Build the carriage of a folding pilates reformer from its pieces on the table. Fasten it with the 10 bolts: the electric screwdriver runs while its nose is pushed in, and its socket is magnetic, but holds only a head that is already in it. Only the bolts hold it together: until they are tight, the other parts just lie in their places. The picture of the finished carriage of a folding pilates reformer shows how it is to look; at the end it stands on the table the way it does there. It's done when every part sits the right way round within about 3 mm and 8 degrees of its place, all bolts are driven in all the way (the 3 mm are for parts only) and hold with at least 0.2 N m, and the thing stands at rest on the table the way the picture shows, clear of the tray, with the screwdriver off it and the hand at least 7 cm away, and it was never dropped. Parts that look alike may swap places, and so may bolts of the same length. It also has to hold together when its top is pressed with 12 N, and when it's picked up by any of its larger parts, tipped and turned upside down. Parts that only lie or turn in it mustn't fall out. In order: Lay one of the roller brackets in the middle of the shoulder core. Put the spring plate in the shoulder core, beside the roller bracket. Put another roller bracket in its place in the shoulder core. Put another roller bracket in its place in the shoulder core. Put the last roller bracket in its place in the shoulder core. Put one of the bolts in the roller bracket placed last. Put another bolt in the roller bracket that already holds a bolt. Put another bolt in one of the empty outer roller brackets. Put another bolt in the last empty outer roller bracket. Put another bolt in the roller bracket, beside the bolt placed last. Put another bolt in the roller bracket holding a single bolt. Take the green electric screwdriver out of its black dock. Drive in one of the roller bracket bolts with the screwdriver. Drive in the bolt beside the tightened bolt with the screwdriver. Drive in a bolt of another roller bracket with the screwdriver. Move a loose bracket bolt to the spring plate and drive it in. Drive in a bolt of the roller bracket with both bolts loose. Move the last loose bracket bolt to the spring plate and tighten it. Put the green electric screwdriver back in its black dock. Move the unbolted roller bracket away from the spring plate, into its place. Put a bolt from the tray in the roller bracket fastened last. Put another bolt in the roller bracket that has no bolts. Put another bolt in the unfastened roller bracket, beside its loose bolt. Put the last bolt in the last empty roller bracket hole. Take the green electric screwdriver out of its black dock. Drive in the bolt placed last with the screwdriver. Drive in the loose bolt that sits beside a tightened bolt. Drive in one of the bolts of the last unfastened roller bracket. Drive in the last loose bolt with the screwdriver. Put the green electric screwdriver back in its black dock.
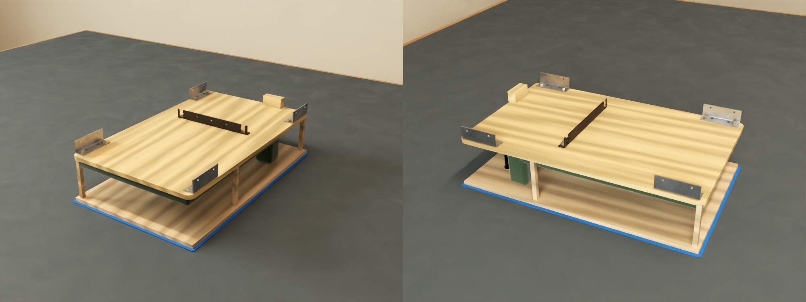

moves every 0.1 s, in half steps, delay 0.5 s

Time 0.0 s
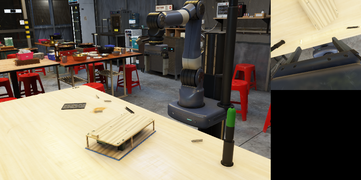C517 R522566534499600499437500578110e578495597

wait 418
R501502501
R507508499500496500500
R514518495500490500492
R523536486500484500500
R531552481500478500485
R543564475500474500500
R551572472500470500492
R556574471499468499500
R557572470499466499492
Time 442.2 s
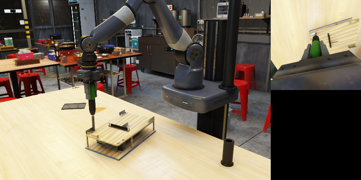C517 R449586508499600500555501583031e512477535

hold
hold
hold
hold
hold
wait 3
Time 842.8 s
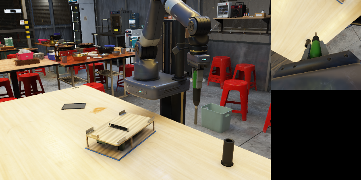C517 R557571489500600498486502599030e532473558

R421504571500522500500
R420504570501522501500
R421506568501522501500
R423506567501522501500
R424508568501522501500
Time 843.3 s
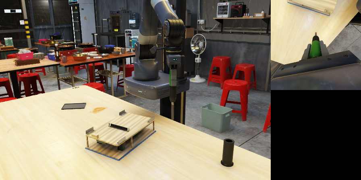C517 R536573507500600499506501600030e522464572

R424508565500520500500
R423504567500520500500
R420500570501522501500
R423500570501522501500
R425504570501520501500
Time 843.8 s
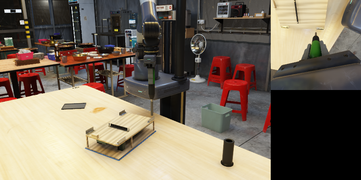C517 R514575525500600499527501596030e514459586

R431508564501518501500
R444512551501516501500
R458512535501510501500
R476510521501506501500
R489508508
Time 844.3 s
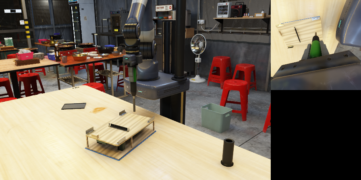C517 R493577544500600500546500589030e511456598

R497506503
hold
R501500501
hold
hold
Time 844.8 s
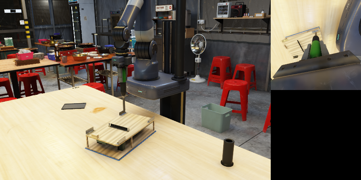C517 R482581555499600500555500583030e509456600

R499498501
hold
hold
hold
hold
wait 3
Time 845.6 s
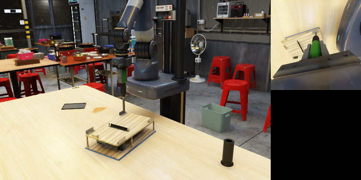C517 R482582555499600501555500583030e509456599

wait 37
R501500501
R506504503
R511510503
R515512504
R513512504
R506510503
R501510501
R499506501
R497502503
hold
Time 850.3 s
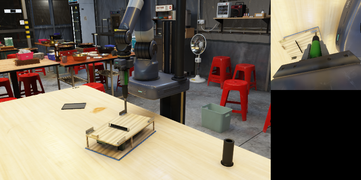C517 R485585555499600500555500583030e508457598

hold
hold
hold
hold
hold
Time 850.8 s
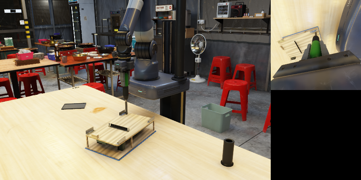C517 R485586556499600500555500583030e507457596

hold
R500500500
R500494500
R499488501
R497482506
R494482511
R494490517
R494496517
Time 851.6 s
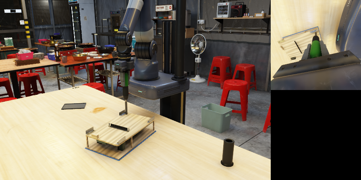C517 R485586555499600501555500583030e507457596

R496500513
R496502507
hold
R497500503
hold
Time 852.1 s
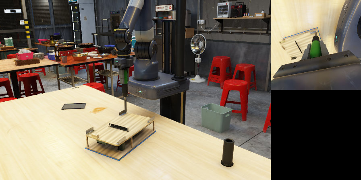C517 R484583558499600500555500583030e509456601

hold
hold
hold
hold
hold
